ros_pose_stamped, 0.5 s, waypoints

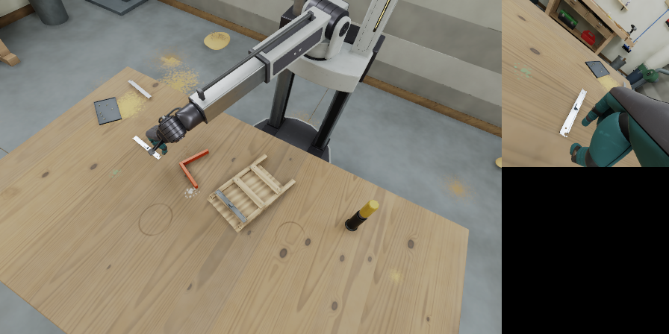R 725 -330 78, -2 -1 -100, -19 -98 1, 14, tips 15 24 122, 15 71 123, 6 36 87, -9 31 78, -18 32 70. Base. Camera 1120 234 943, -50 -21 -84, -50 86 7
pose: {position: {x: 0.7254, y: -0.3296, z: 0.0777}, orientation: {x: 0.995, y: -0.098, z: -0.008, w: 0.007}}
gripper: {position: 0.0144}
thumb: {thumb_x: 0.0151, thumb_y: 0.0240, thumb_z: 0.1219}
index: {index_x: 0.0151, index_y: 0.0706, index_z: 0.1230}
middle: {middle_x: 0.0063, middle_y: 0.0362, middle_z: 0.0867}
ring: {ring_x: -0.0087, ring_y: 0.0314, ring_z: 0.0785}
little: {little_x: -0.0178, little_y: 0.0323, little_z: 0.0704}
base: {forward: 0.0000, left: 0.0000, turn_left: 0.000}

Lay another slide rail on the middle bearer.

pose: {position: {x: 0.7156, y: -0.4243, z: 0.0546}, orientation: {x: 0.997, y: -0.079, z: -0.002, w: 0.016}}
gripper: {position: 0.0146}
thumb: {thumb_x: 0.0152, thumb_y: 0.0240, thumb_z: 0.1219}
index: {index_x: 0.0151, index_y: 0.0710, index_z: 0.1230}
middle: {middle_x: 0.0065, middle_y: 0.0359, middle_z: 0.0867}
ring: {ring_x: -0.0088, ring_y: 0.0305, ring_z: 0.0779}
little: {little_x: -0.0178, little_y: 0.0321, little_z: 0.0712}
base: {forward: 0.0000, left: 0.0001, turn_left: 0.000}
